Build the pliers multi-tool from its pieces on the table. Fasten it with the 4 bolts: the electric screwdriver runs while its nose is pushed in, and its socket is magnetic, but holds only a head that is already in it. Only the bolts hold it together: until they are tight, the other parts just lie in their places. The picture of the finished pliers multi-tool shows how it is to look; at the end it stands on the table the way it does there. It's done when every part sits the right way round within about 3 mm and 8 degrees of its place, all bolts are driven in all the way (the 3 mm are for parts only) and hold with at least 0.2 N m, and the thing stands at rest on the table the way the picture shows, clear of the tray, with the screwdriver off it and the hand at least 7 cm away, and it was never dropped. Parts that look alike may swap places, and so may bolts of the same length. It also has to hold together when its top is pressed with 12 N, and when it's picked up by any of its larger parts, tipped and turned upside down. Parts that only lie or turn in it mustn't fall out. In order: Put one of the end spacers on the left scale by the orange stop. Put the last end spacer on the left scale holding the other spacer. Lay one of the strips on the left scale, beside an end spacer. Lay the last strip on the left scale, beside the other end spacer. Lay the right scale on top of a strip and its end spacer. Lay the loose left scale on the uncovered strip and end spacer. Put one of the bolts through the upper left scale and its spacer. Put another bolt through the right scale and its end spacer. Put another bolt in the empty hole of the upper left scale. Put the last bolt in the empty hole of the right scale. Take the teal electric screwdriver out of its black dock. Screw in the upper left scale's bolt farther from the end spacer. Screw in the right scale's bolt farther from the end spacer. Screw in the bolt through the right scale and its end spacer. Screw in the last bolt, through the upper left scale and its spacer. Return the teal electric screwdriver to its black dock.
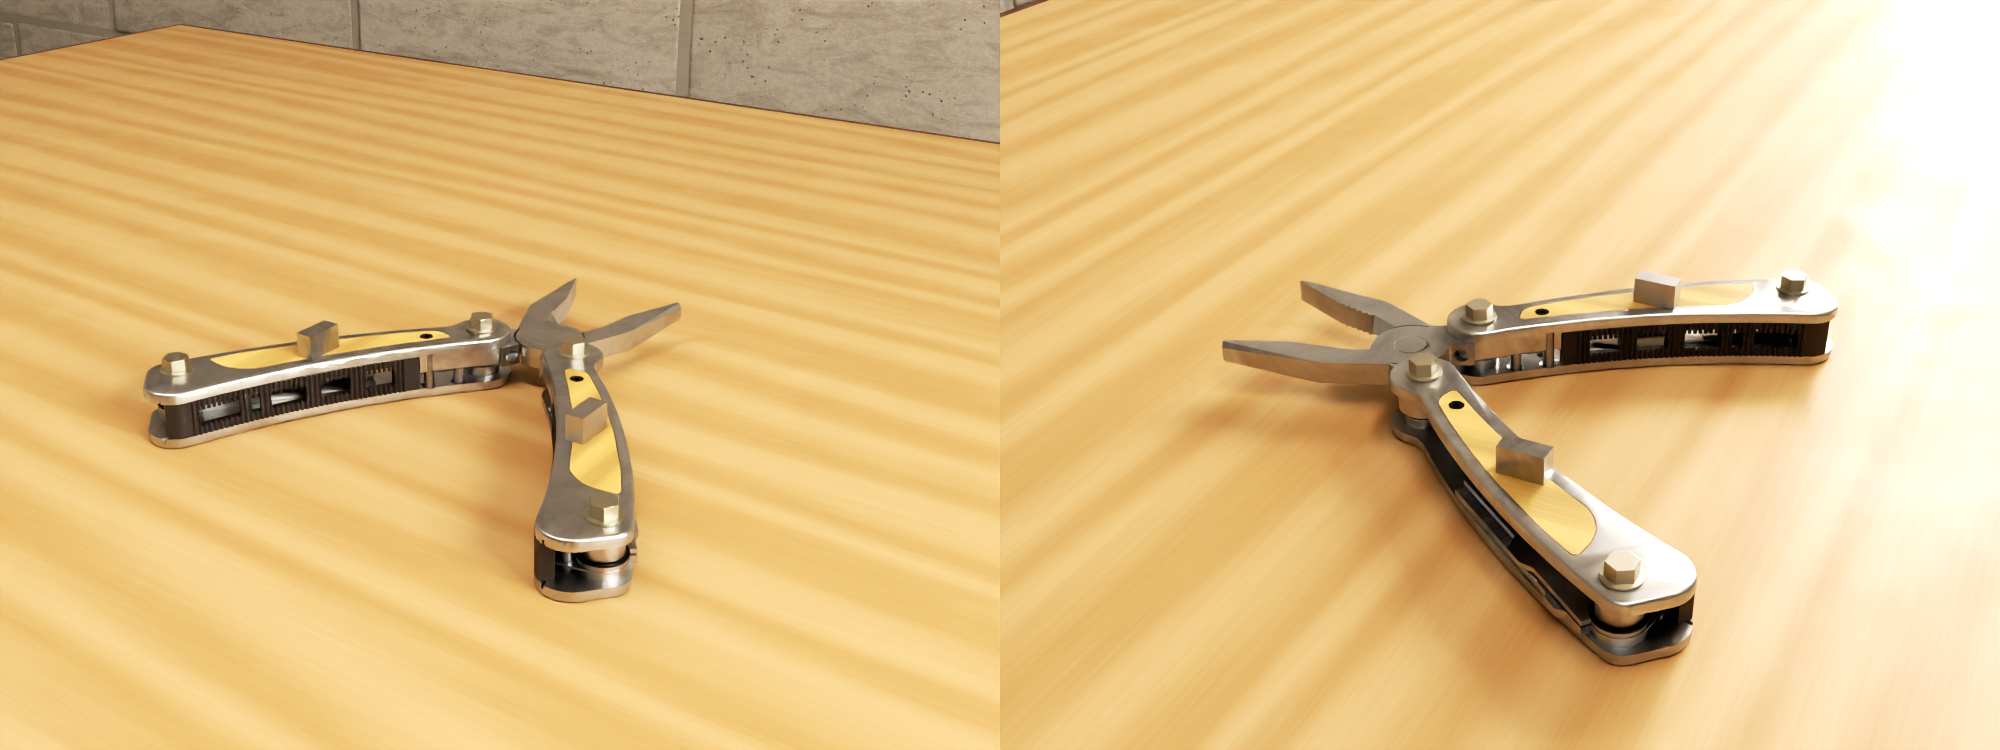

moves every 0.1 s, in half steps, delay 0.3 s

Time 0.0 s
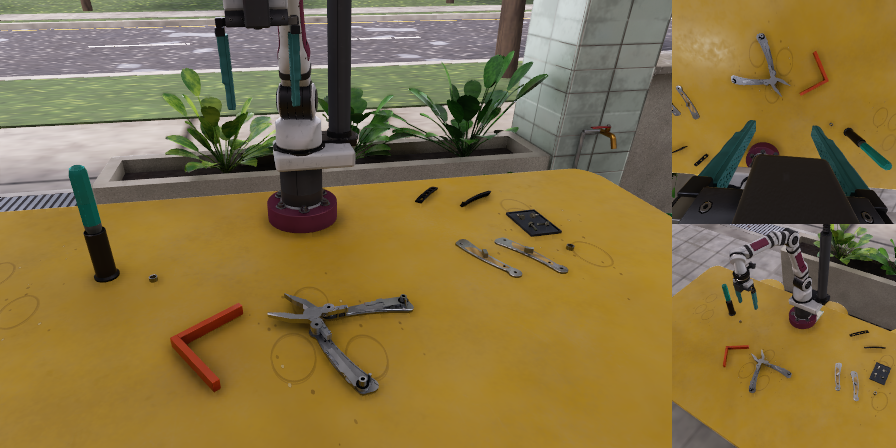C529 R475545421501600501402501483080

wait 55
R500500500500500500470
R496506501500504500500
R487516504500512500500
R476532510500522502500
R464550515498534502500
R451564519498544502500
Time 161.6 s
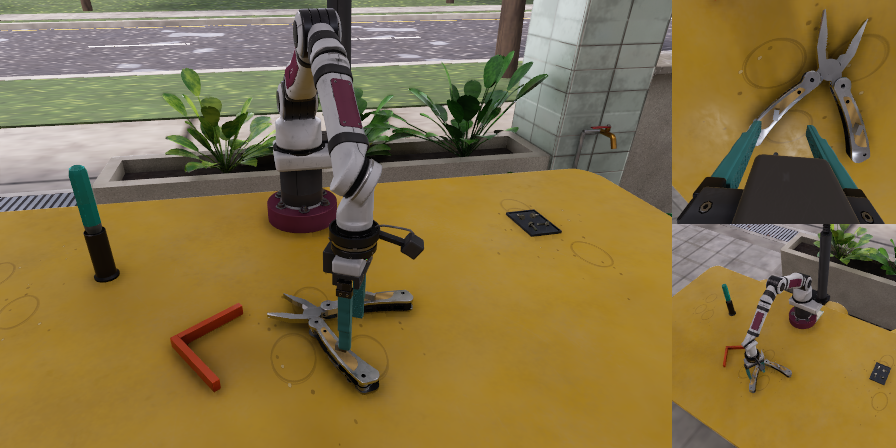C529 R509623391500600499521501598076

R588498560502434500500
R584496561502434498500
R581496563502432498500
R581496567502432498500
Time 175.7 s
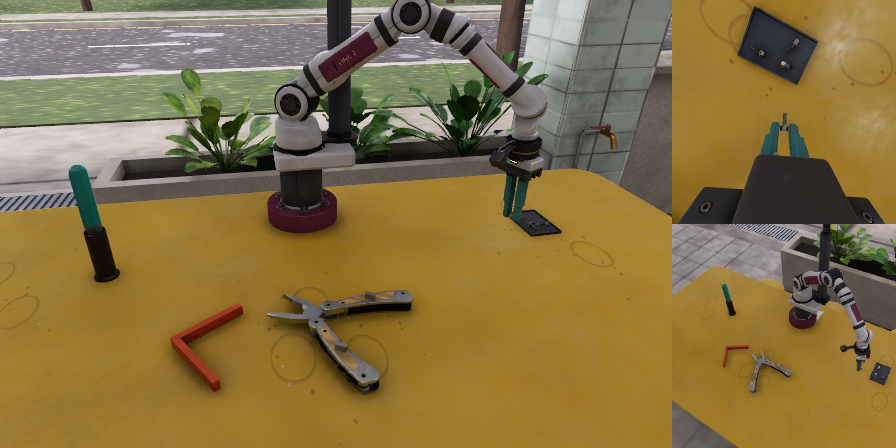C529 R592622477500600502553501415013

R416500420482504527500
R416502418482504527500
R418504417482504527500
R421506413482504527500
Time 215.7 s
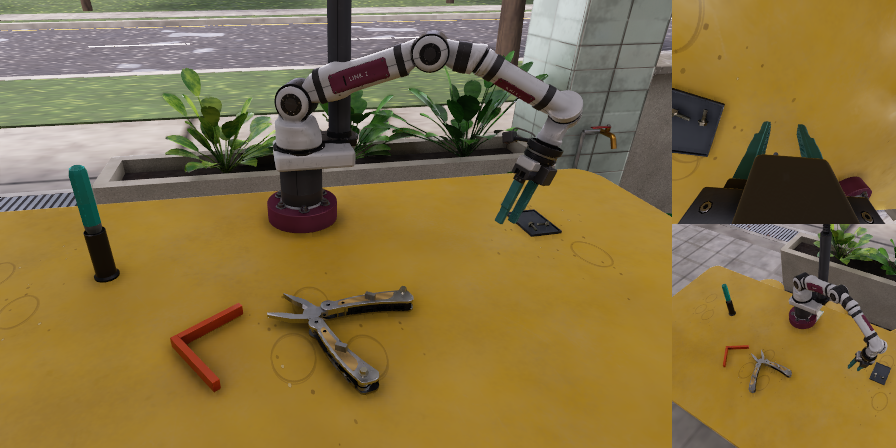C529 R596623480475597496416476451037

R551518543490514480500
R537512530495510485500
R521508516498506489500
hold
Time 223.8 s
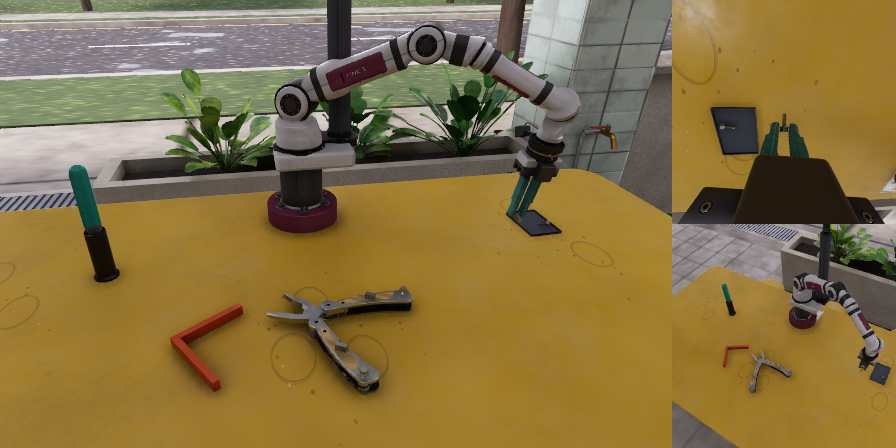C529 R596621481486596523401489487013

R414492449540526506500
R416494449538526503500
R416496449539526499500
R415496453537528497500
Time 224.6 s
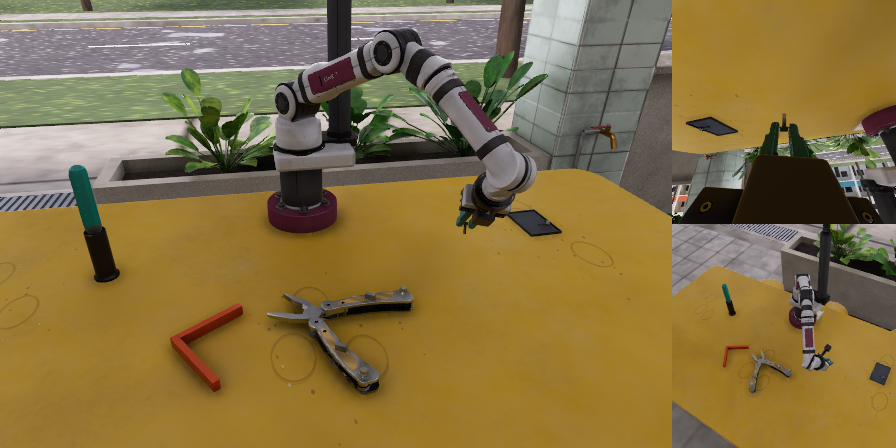C529 R561616460503568573402486517013

R415496453522536490500
R418500451518538489500
R419504447516542489500
R419506443514542491500
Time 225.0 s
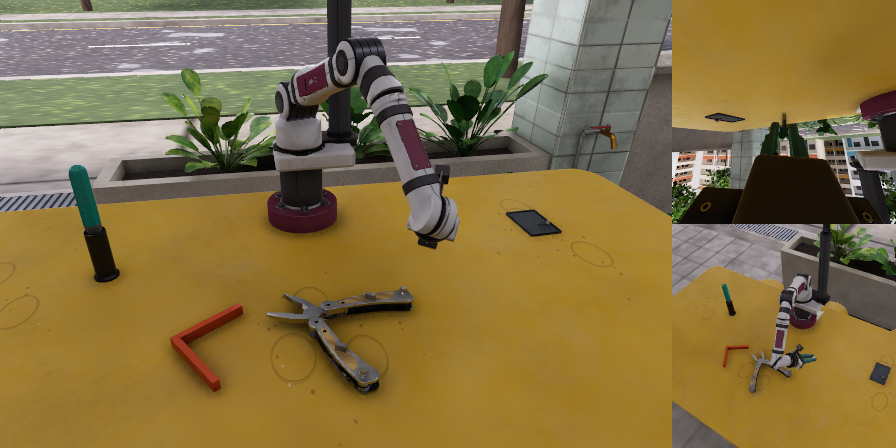C529 R544615450527551582408488538013

R422506438510542492500
R426504432505542493500
R427504427503544494500
R429508423503542496500
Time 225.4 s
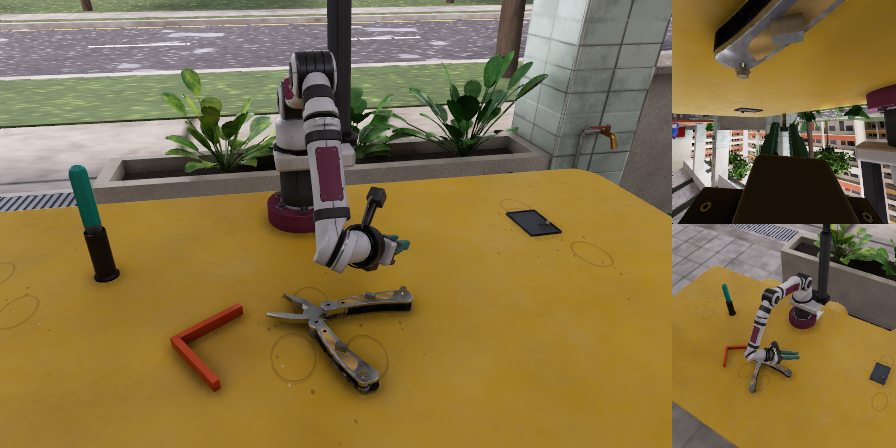C529 R527615439554539574423489562013

R434514422502540498500
R435518426500538498500
R435520428500538498500
R438522431500534500500
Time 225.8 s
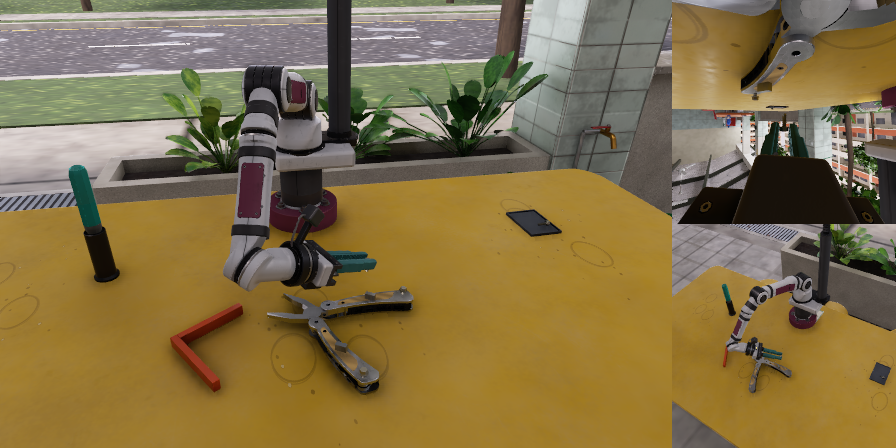C529 R511616423576534555444490582013

R448520441500528502500
R462516454498522502500
R472512468498516500500
R483508480
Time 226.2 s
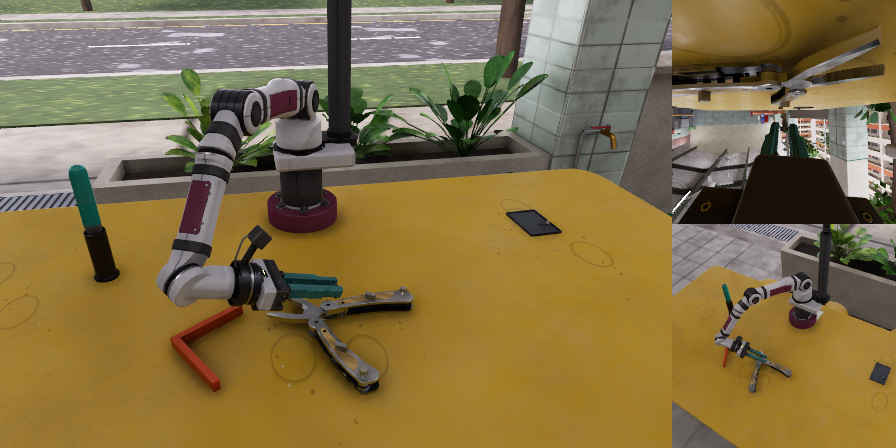C529 R498620409587533536466489593013

hold
hold
hold
hold
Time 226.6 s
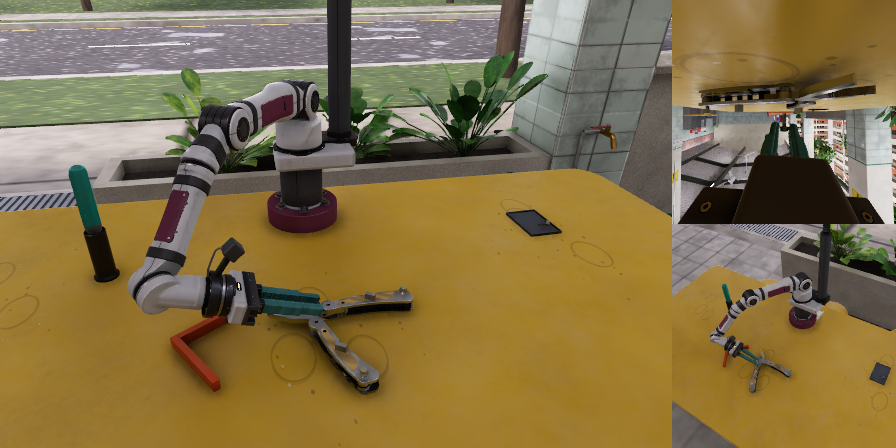C529 R493622403590533528474490596013

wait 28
R500502500
R500504502
R497508504498500502500
R497512506
R499510506498500502500
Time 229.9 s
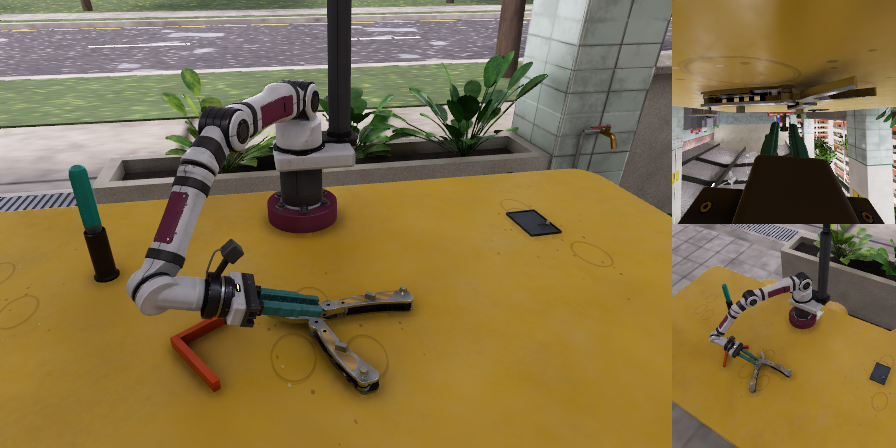C529 R493623403590533528474490596013

R499508504
R500508502498500500500
R500508500
hold
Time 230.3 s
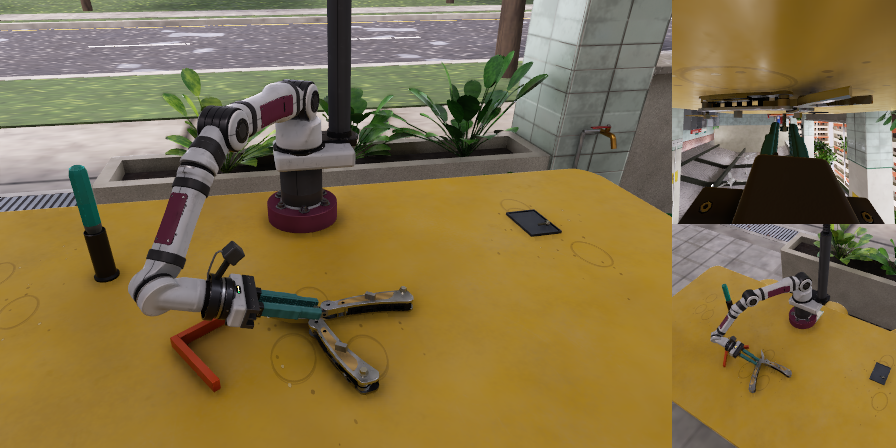C529 R493625404590535527474492596013

R502502500
hold
R498502500
hold
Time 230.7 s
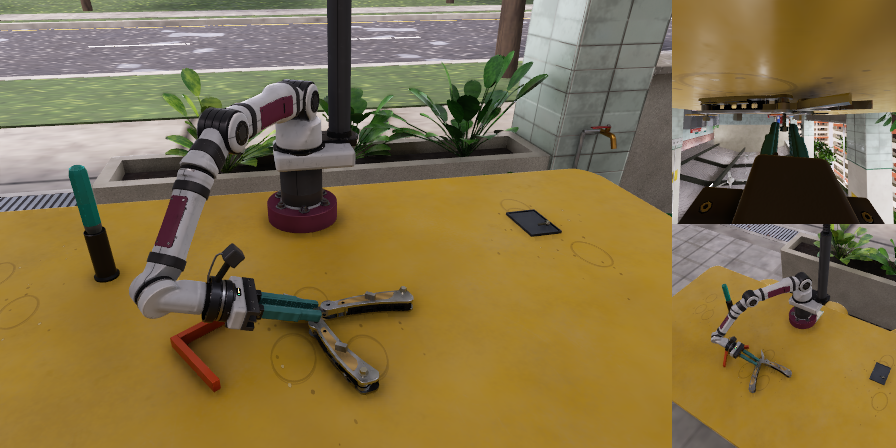C529 R493626404590534527474492596013

R498502498
R501502496
R503504496
R504502501
R502500502
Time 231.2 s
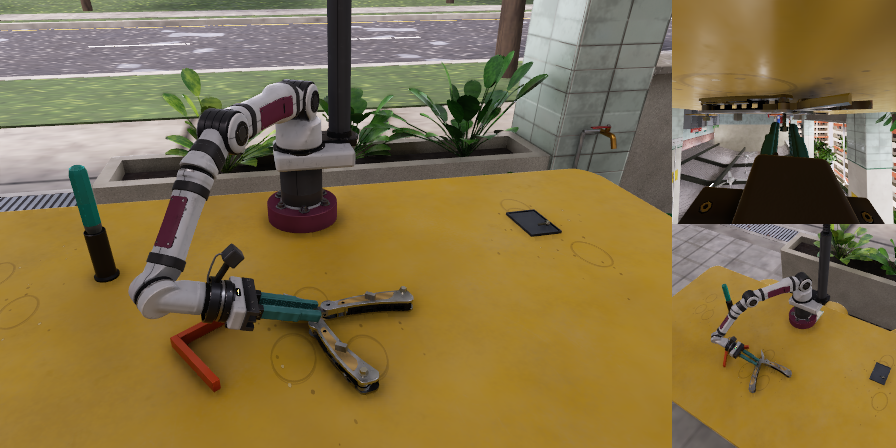C529 R493626404590534527474492596013

hold
R500500500
R498502498
hold
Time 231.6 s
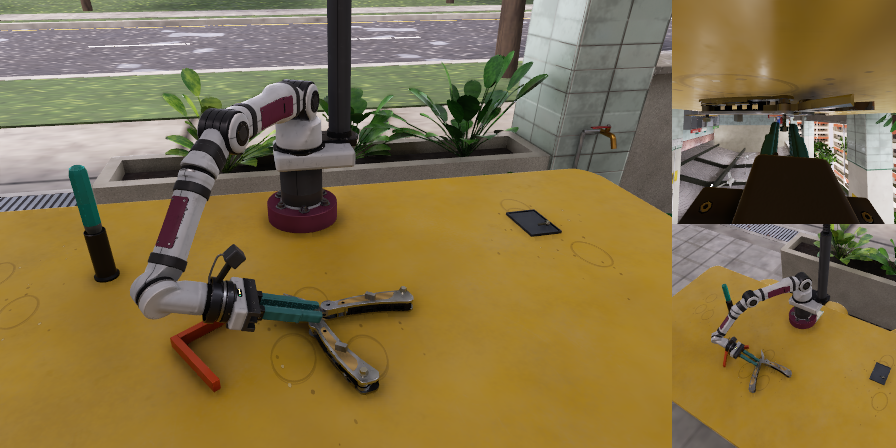C529 R493626404590534527475492596013

hold
R500502500
hold
hold
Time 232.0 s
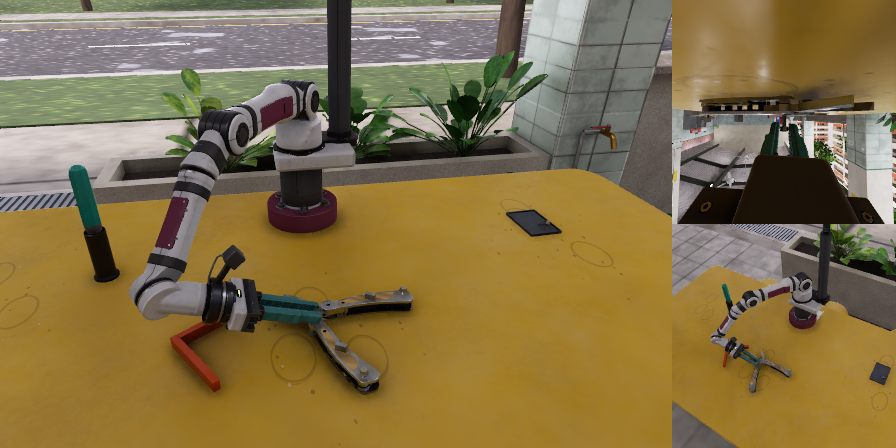C529 R493626404590534527474492596013

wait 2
R500502500
R500504500
R500506500
R500506498
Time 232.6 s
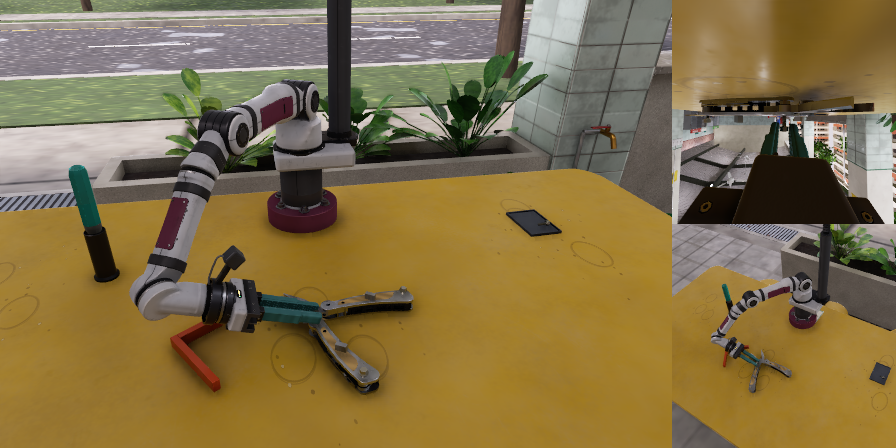C529 R493626404590534527474492596013

R500508498
R500508500
hold
hold
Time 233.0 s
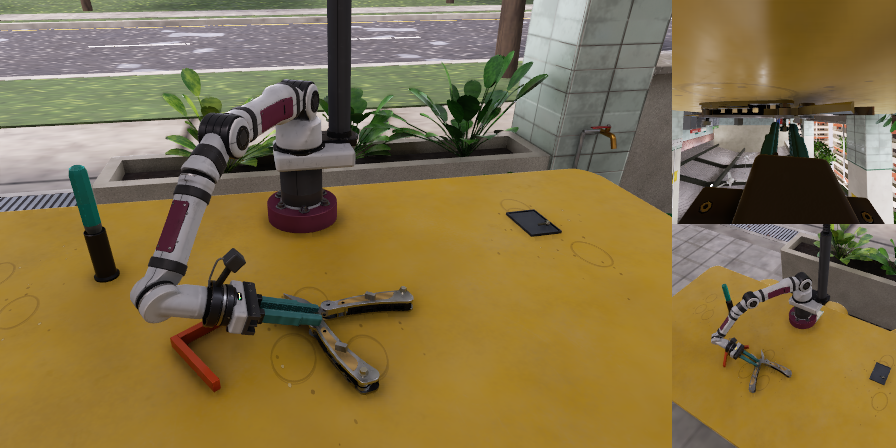C529 R493628404590534527474492596013

hold
hold
R500500500500500500515
R500500500500500500508
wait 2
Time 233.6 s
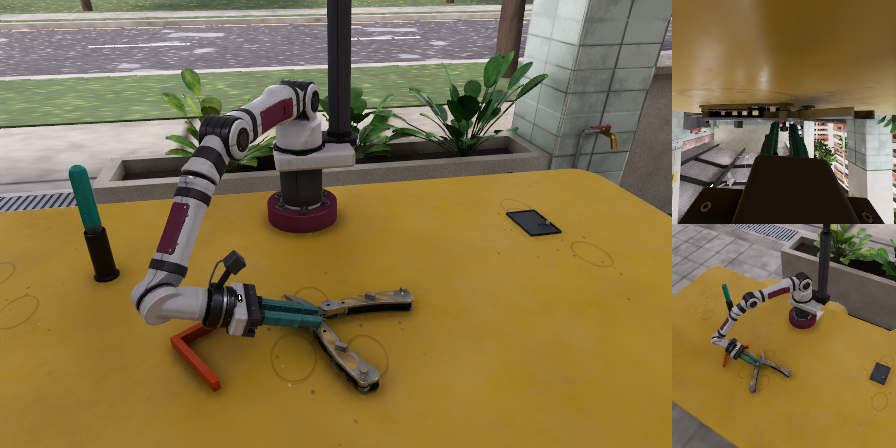C529 R493628404590534527474492596013

hold
hold
hold
hold
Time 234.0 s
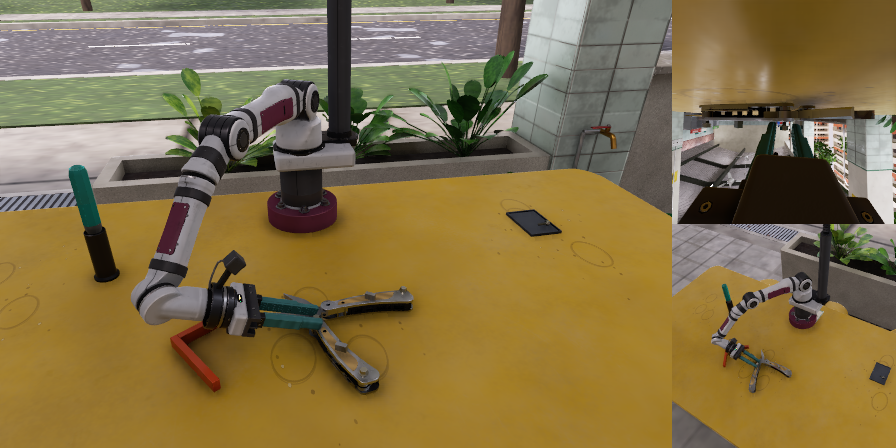C529 R493628404590534527474492596021

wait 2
R500498500
R500490500
R500482500
R500478500
R498476500
R498482500
R500492500
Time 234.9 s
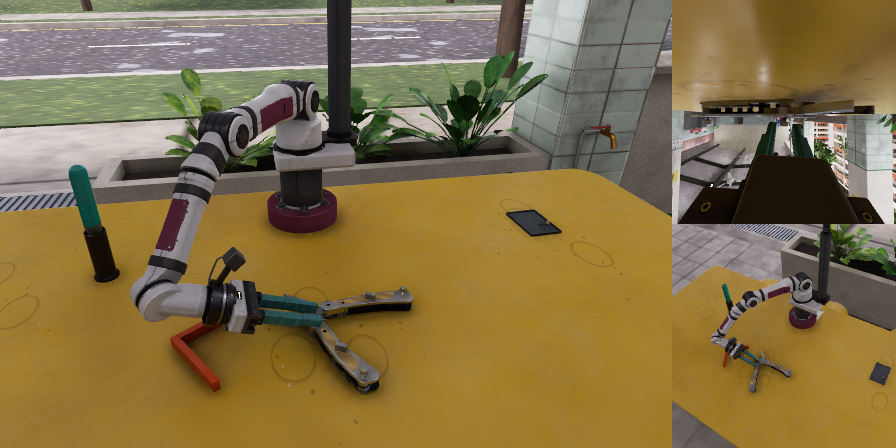C529 R493626404590535527475492596021

hold
hold
hold
hold
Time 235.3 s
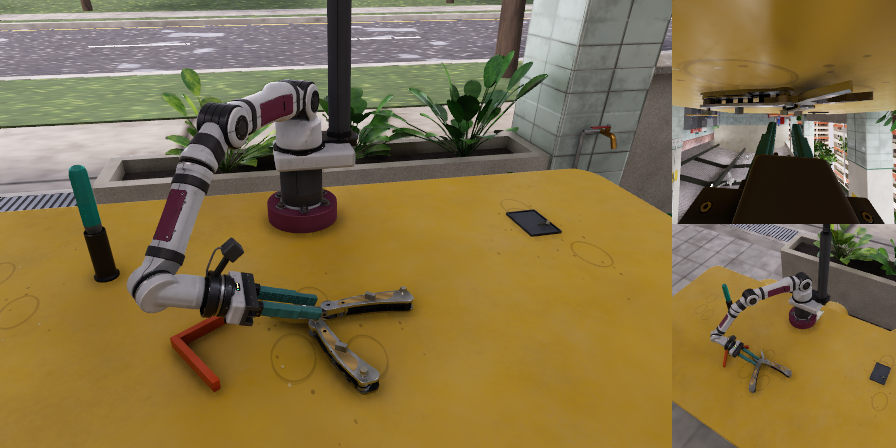C529 R493623403590534527474492596021

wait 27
R502500502500498500517
R508500510496494499500
R519500520490490500500
R536496534484480499500
R552492549480472498500
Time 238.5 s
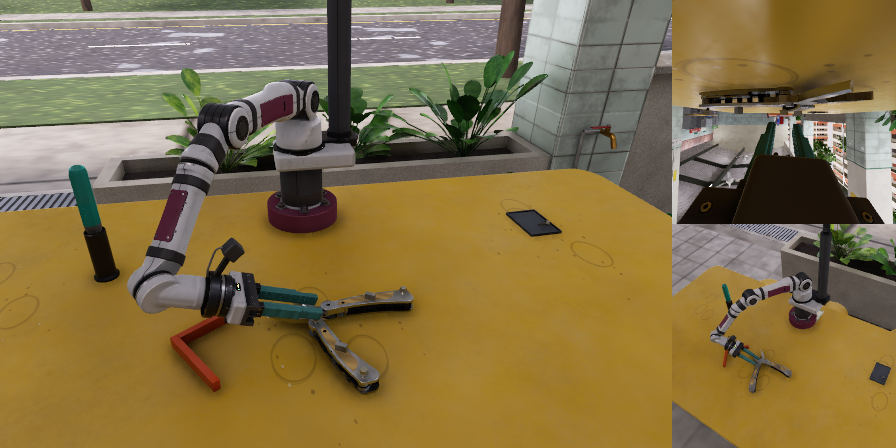C529 R494623404590535528473493596038

R565492564474462499500
R573494573468456498500
R577494576464450497500
R575494574464448497500
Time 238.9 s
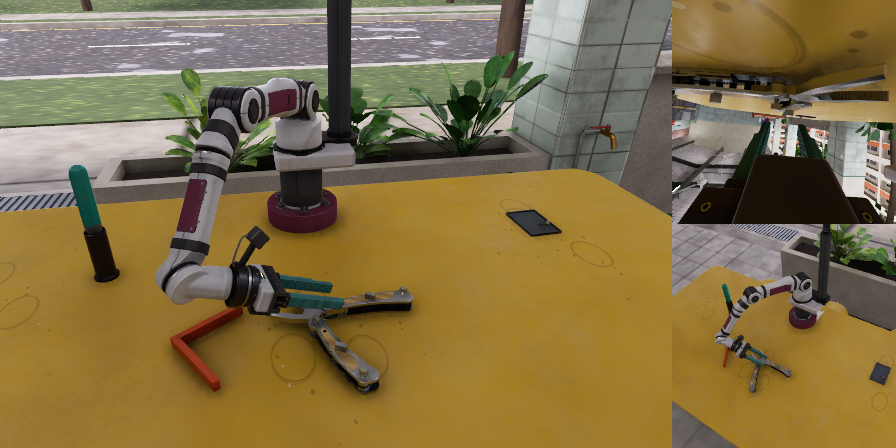C529 R504622414584539538456507589038

R574496570462448497500
R575498566460446496500
R576498562460446496500
R578498558462446497500
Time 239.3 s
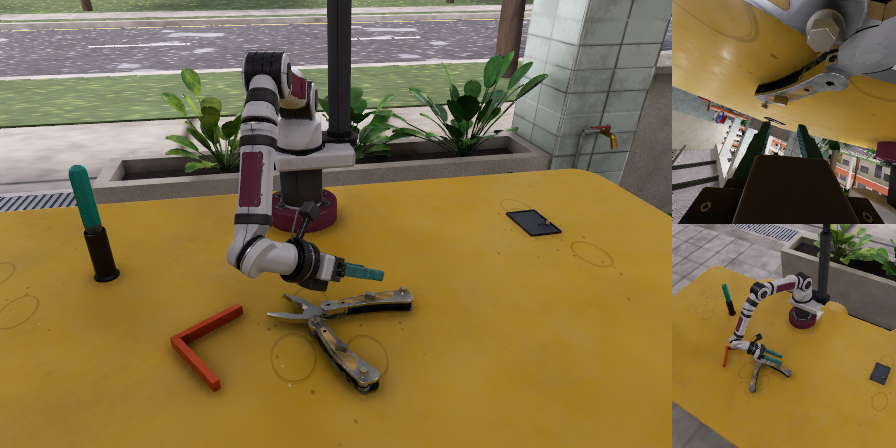C529 R520621429568551553428529563038

R585500555462446497500
R590502552462448497500
R590500550462450497500
R588498548464452497500
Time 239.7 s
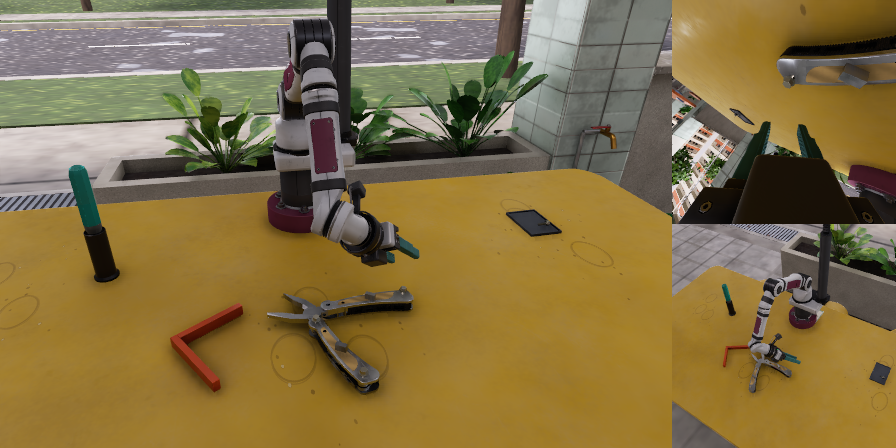C529 R537621442547566559412543521038

R589498546466454497500
R591500544466456495500
R592500542468458496500
R592500542470460496500
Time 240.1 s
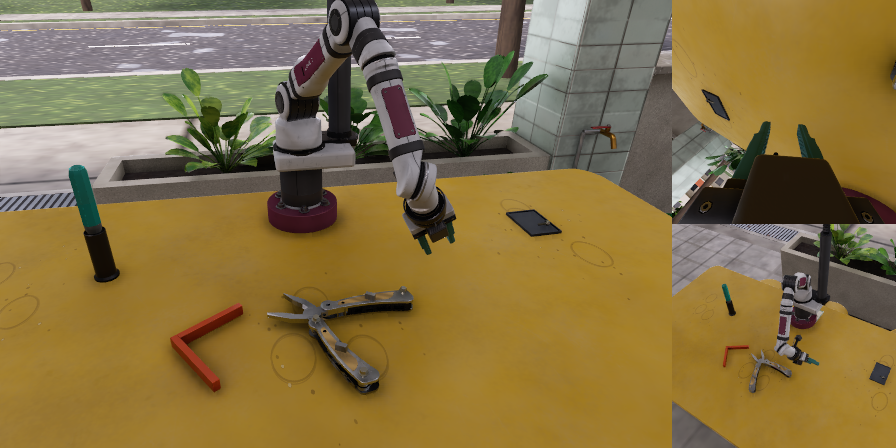C529 R556621453527581553413544478038

R591500544470462496500
R592500549473464495500
R594498549474466495500
R594498551474466495500
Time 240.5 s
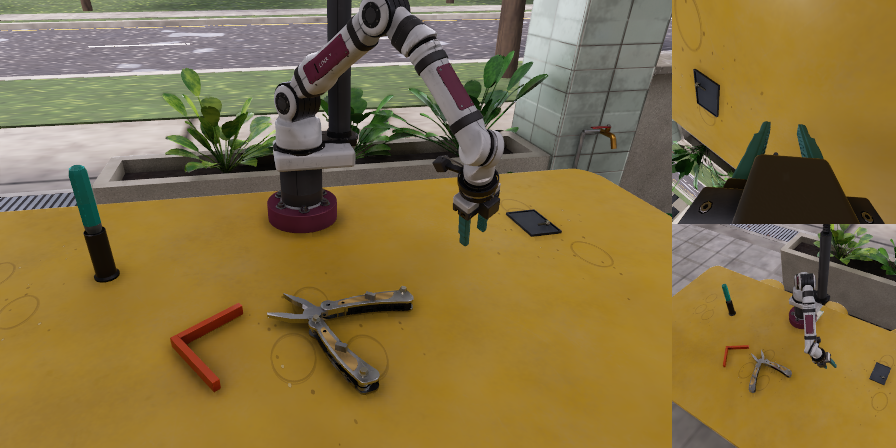C529 R574621462514591540425536444038

R590500552474468495500
R587504556476470495500
R586508560478470496500
R587512564478472496500
